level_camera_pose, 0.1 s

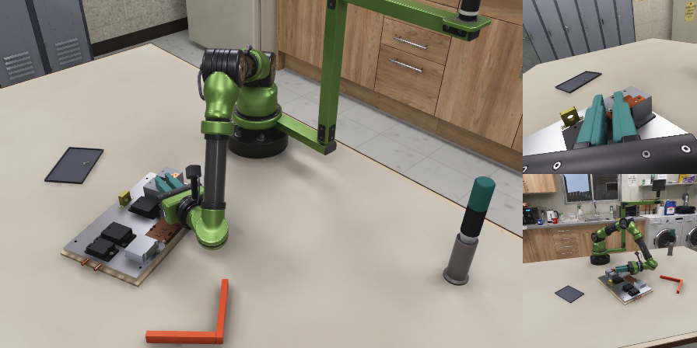R -217 682 902, -55 8 83, 83 1 55, 13. Camera 757, 0 59 81, 100 0 0
R446671476445508583583501555013

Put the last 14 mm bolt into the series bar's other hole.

R446670475444509583583501556021
